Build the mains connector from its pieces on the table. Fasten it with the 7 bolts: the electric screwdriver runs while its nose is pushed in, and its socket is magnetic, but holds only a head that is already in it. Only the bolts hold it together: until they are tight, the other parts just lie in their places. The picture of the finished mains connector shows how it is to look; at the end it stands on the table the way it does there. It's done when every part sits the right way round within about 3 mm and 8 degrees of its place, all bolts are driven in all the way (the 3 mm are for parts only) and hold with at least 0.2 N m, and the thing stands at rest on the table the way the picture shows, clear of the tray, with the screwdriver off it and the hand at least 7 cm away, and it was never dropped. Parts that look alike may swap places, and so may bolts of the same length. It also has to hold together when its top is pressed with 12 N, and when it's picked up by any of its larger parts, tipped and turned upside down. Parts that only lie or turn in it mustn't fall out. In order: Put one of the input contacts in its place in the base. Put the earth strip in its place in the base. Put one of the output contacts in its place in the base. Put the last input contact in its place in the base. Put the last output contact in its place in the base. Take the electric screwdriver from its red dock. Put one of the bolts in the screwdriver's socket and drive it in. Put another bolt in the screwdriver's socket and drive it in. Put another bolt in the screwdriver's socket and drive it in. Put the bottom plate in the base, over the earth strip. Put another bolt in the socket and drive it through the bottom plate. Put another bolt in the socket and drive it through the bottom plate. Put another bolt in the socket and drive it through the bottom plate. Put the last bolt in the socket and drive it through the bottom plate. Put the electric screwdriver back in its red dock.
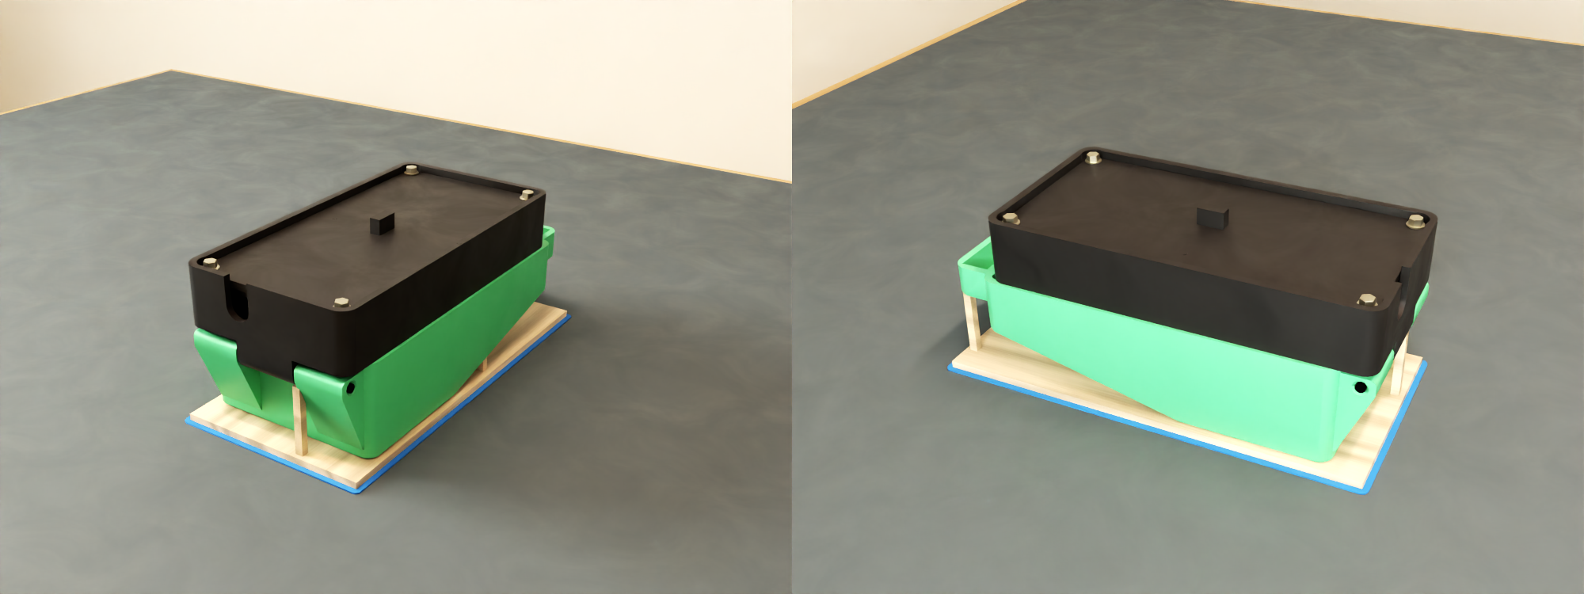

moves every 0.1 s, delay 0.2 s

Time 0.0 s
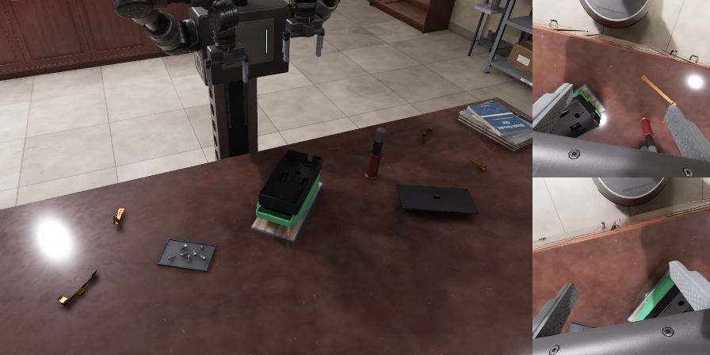C540 R471655554500600500593500536110e410579536 L533641575500600500593500536110e586570609

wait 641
R499503497500504500460e497500500
R497511491501511499460e491499502
R496519484502520497460e486501501
R495525478503528496460e483510495
R495527474504533496471
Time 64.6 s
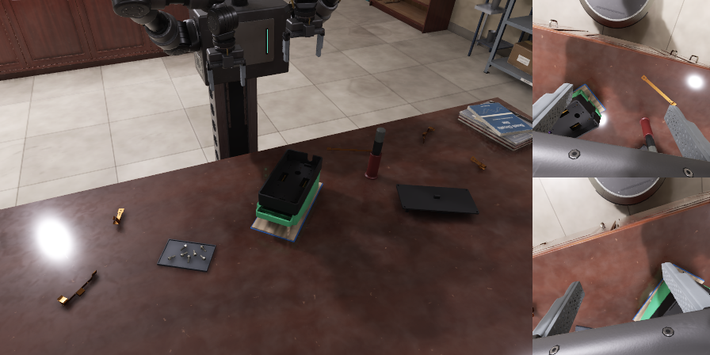C540 R470659551502600501597498523079e408579536 L533641575500600500593500536110e586570609

R493526472505534496500
R492523470505534497500
R490521470505534497500
R489519470505535498500e479521493
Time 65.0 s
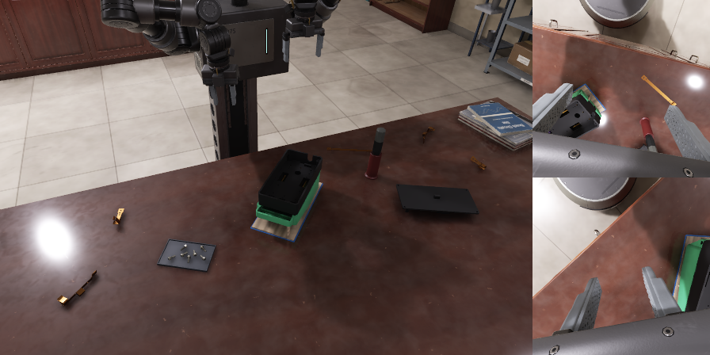C540 R467669540508599506597493477050e400589531 L533641575500600500593500536110e586570609

R487517469505535498500
R485515467505535499500
R482514466505534499500
R480514465505534499500
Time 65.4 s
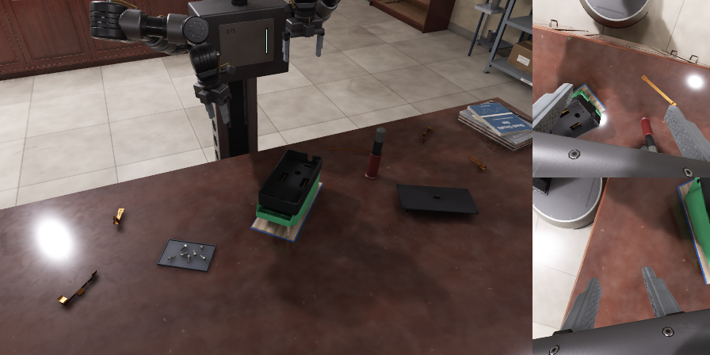C540 R462676527514599508575495434050e392597529 L533641575500600500593500536110e586570609

R478513465505534499500
R476512466505535500500
R474512467505535501500e483512503
R472513467505534502500
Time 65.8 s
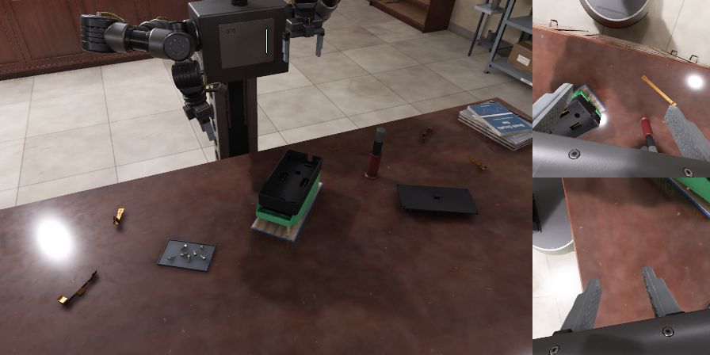C540 R454682513519598508536501407050e383605529 L533641575500600500593500536110e586570609

R469512468505533502500
R466512470504533502500
R464513472504534503500e485507505
R463514474504533503500e488502505
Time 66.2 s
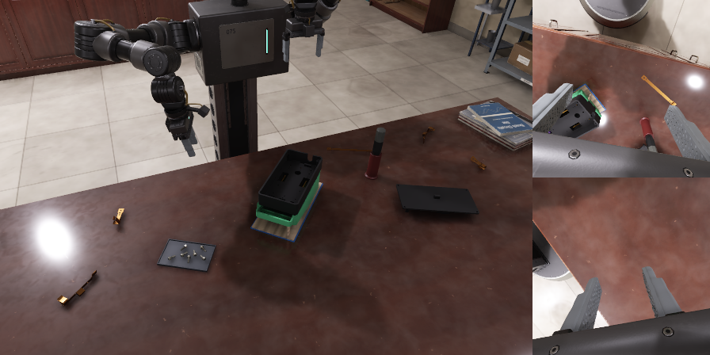C540 R442687500520598506489509401050e377610530 L533641575500600500593500536110e586570609

R463513475504533503500
R461515476503532504500
R459517477503531505500
R457518479502530505500
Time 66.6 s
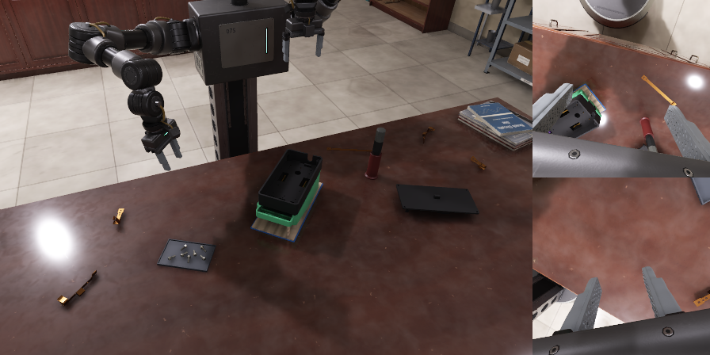C540 R427692490518598504446513417050e372612531 L533641575500600500593500536110e586570608

R457519482502530505500
R457520483502530505500
R458523485502529505500
R458526486501527506500e496512500
